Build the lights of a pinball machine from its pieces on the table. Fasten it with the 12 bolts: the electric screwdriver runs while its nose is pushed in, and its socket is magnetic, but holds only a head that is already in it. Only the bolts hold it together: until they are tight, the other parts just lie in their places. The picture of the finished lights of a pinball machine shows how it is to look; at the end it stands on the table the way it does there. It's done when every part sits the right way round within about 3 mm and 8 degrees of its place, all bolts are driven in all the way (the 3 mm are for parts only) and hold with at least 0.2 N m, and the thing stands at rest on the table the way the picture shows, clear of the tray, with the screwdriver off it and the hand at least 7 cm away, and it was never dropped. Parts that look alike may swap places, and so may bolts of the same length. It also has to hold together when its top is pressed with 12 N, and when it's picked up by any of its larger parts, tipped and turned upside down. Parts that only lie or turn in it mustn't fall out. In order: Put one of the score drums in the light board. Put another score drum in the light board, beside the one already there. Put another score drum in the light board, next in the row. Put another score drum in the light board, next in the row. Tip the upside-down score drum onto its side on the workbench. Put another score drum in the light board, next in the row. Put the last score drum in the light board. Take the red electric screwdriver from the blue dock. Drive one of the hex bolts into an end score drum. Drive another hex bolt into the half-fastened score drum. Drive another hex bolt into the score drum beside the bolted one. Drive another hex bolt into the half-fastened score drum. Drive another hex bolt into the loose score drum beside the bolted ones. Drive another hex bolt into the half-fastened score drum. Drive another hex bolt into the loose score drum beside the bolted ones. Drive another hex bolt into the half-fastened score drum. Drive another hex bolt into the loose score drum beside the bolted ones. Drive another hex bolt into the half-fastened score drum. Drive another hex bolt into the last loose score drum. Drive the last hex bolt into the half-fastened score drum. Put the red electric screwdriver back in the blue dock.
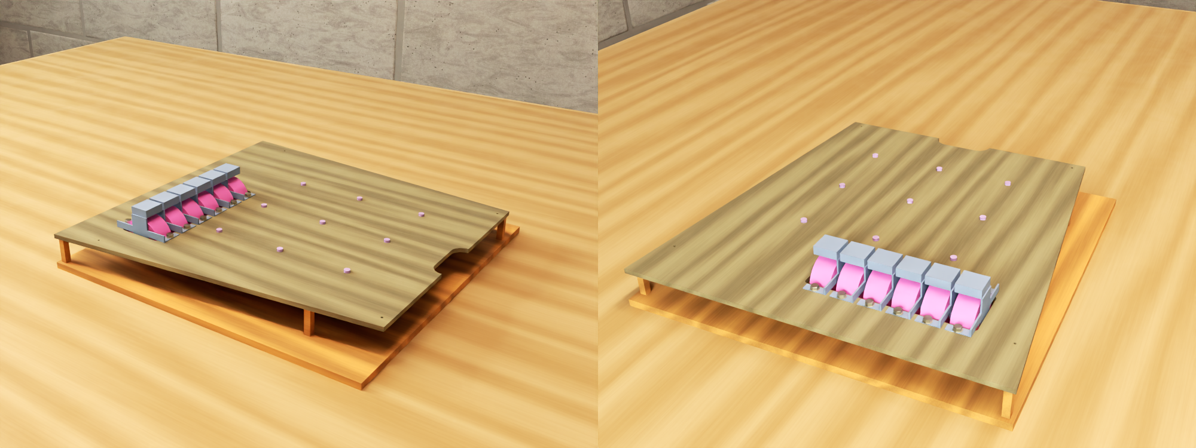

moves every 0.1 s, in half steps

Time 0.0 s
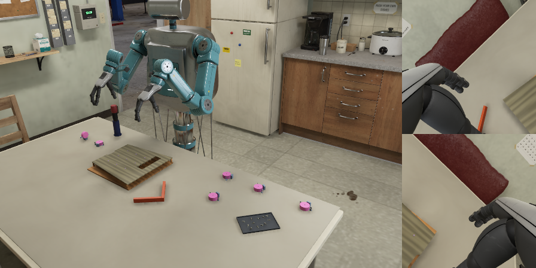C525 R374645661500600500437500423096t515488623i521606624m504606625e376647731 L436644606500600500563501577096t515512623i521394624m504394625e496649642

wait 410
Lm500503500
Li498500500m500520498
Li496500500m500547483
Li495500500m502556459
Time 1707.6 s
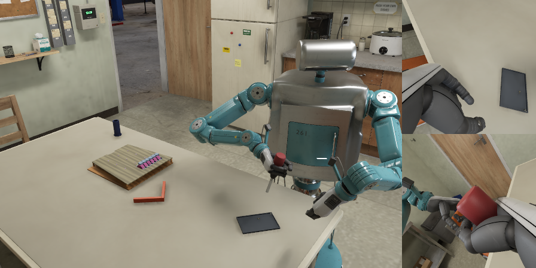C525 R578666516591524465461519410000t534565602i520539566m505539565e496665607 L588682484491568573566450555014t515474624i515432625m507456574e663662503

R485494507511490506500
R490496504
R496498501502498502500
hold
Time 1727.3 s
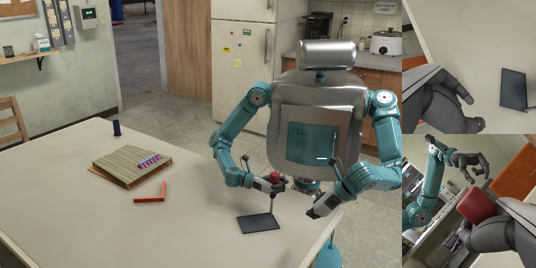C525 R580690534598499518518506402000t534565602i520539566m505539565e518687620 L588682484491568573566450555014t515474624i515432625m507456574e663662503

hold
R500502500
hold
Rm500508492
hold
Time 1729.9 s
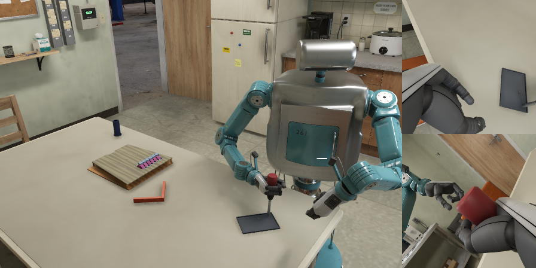C525 R577690524595500469469505405000t534565602i520539566m505539565e525688632 L588682484491568573566450555014t515474624i515432625m507456574e663662503

R498500488500528500500e504498513
R501500496500520498500
R505500503
R506500509500504500500
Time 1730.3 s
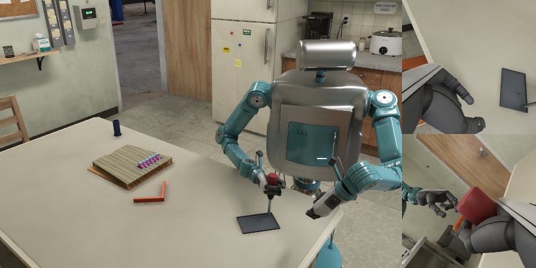C525 R577690523591500458458505409000t534565602i520539566m505539564e526687635 L588682484491568573566450555014t515474624i515432625m507456574e662662503

hold
R502500502
hold
Rm500508493
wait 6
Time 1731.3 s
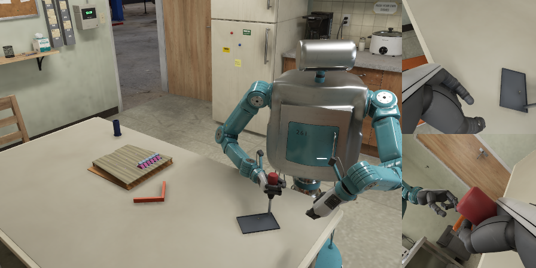C525 R578690524591500457458505410000t534565602i520539566m505539565e526687635 L588682484491568573566450555014t515474624i515432625m507456574e663662503

hold
Ri502509492
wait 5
Ri501509492
hold
hold
hold
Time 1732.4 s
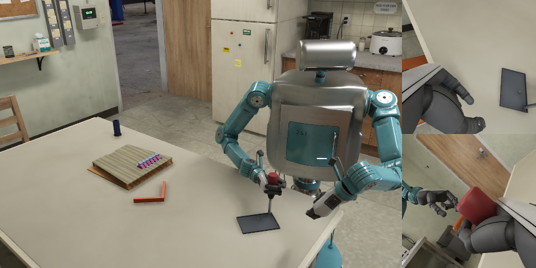C525 R578690524591500457458505410000t534565602i520539566m505539565e526687635 L588682484491568573566450555014t515474624i515432625m507456574e662662503

hold
hold
hold
hold
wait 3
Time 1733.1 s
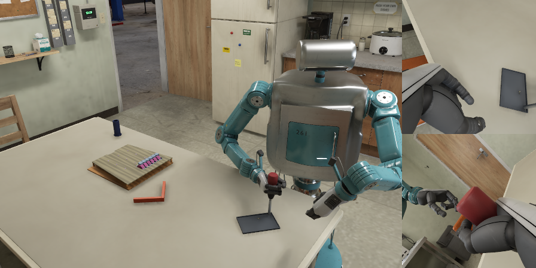C525 R578690524591500457458505410000t534565602i520539566m505539565e526687635 L588682484491568573566450555014t515474624i515432625m507456574e662662503

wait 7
Ri501509492m501508493
hold
hold
hold
hold
hold
Rm500508493
hold
hold
hold
hold
hold
Rm499508492
hold
hold
hold
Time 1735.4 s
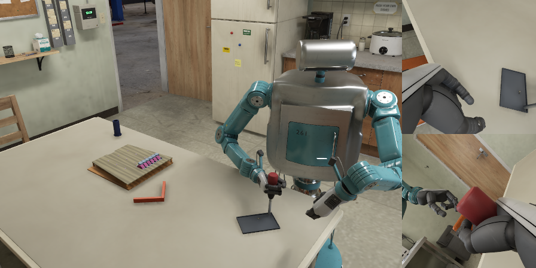C525 R578690524590500457457505410000t534565602i520539566m505539565e526687635 L588682484491568573566450555014t515474624i515432625m507456574e662662503

hold
R505500503
R509500505m501508493
R509500505
R505500505500500498500
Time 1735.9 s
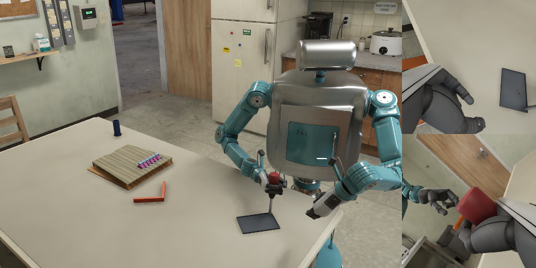C525 R579691524591500457457505410000t534565602i520539566m505539565e525687636 L588682484491568573566450555014t515474624i515432625m507456574e662662503

hold
hold
R500500498
R499500496m500508492
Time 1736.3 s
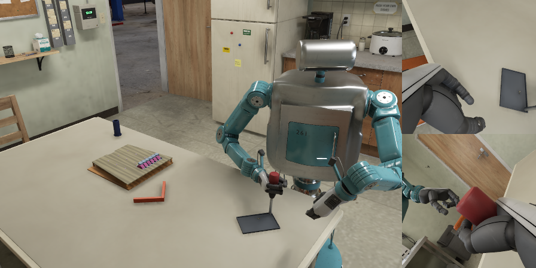C525 R579690525591500458458505410000t534565602i520539566m506539565e527687636 L588682484491568573566450555014t515474624i515432625m507456574e662662503

hold
R498500498
hold
R498496498
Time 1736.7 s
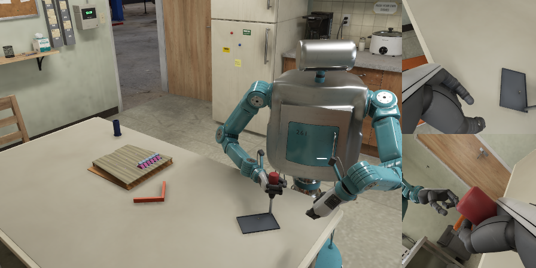C525 R579690524591500458458505410000t534565602i520539566m506539565e526687636 L588682484491568573566450555014t515474624i515432625m507456574e663662503

R500490498e474490490
R500484500
hold
hold
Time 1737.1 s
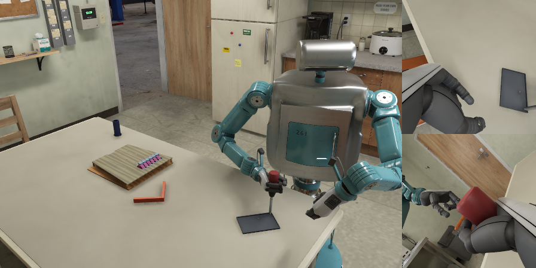C525 R579688524590499457458505410000t534565602i520539566m505539565e521685634 L588682484491568573566450555014t515474624i515432625m507456574e662662503

hold
hold
hold
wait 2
Re505502503
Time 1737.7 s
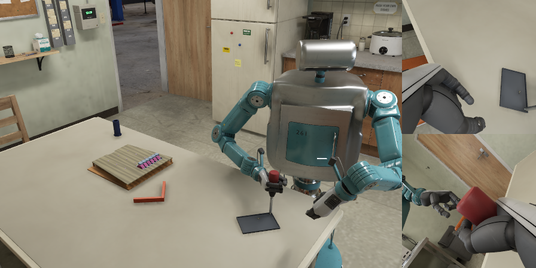C525 R579688524591499457458505410000t534565602i520539566m505539565e522685634 L588682484491568573566450555014t515474624i515432625m507456574e662662503

R500500500e526510510
Re547518516
Re560522518
Re562522516
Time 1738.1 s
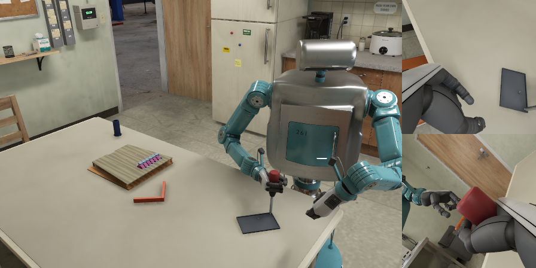C525 R579688524591499458458505410000t534565602i520539566m505539565e531689637 L588682484491568573566450555014t515474624i515432625m507456574e663662503

R498502500e542514511
hold
Rm500508493
hold
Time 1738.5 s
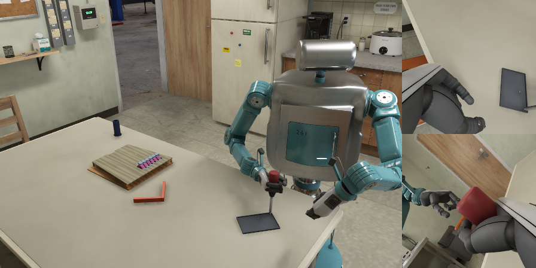C525 R579688524590499457458505410000t534565602i520539566m505539565e536690638 L588682484491568573566450555014t515474624i515432625m507456574e662662503

hold
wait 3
R495500495506500497500
R485498482517500491500
R477500471526498485500
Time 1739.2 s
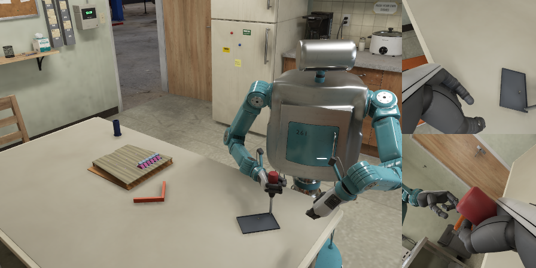C525 R577688523591498458458512410000t534565602i520539566m505539565e535691637 L588682484491568573566450555014t515474624i515432625m507456574e663662503

R472502464529500481500i502509492
R471504462529500481500
R472506464531500481500
R472508464531500481500
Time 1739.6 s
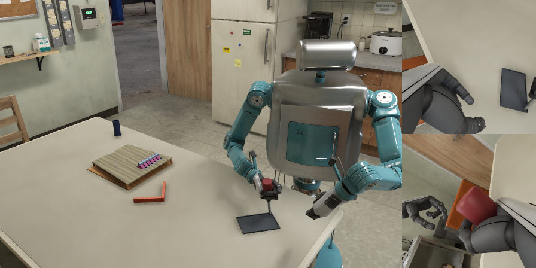C525 R572689515590493457463537415000t534565602i521539566m505539565e534693629 L588682484491568573566450555014t515474624i515432625m507456574e663662503

R474510464531500481500
R476512466529500481500
R478516467529500481500i501509492
R478518467529500481500
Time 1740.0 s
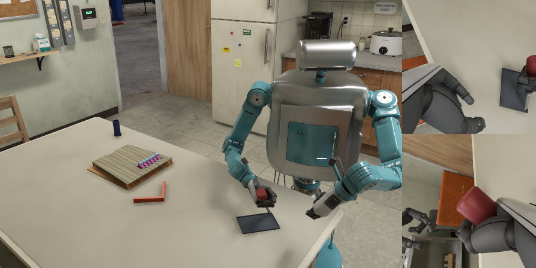C525 R566692507589488456471560425000t534565602i521539566m505539565e532694620 L588682484491568573566450555014t515474624i515432625m507456574e662662503

R476520468531500481500
R479524469531500481500
R479528471529498481500
R481530473529498481500
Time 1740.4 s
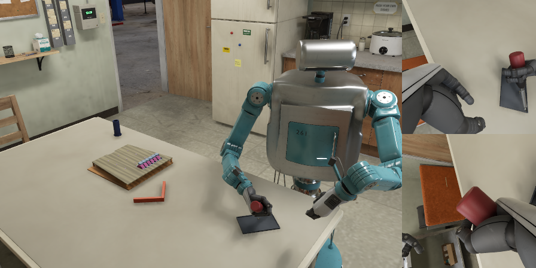C525 R561697501587484453483578440000t534565602i520539566m505539565e530694611 L588682484491568573566450555014t515474624i515432625m507456574e662662503

R482532475531500481500
R486530480528500483500
R492522489518500489500m500508492
R497514494509500494500
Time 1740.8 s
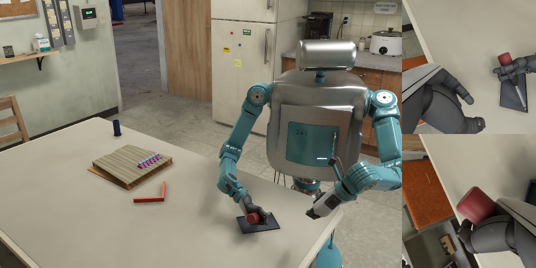C525 R558703496585481451494589456000t534565602i520539566m505539565e528693604 L588682484491568573566450555014t515474624i515432625m507456574e662662503

R500506498504500499500
R500502500502500502500i501509492
hold
hold
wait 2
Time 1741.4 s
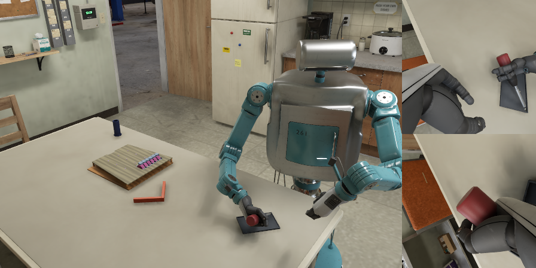C525 R558704496585481450495590457000t534565602i520539566m506539565e528693604 L588682484491568573566450555014t515474624i515432625m507456574e663662503

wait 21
Rm501508492
hold
hold
hold
hold
hold
hold
hold
Rm500508493
hold
hold
hold
Rm499508492
hold
hold
hold
hold
hold
Rm501508492
hold
hold
hold
hold
hold
hold
hold
hold
hold
hold
hold
hold
hold
hold
hold
hold
hold
R500500500
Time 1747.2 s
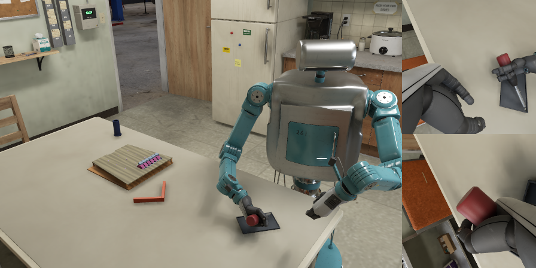C525 R558704496585481450495590457000t534565602i520539566m506539565e528693604 L588682484491568573566450555014t515474624i515432625m507456574e663662503

R494504503500506502500
R489506506500512500500
R487504506500512500500m500508493
R489504506500510500500
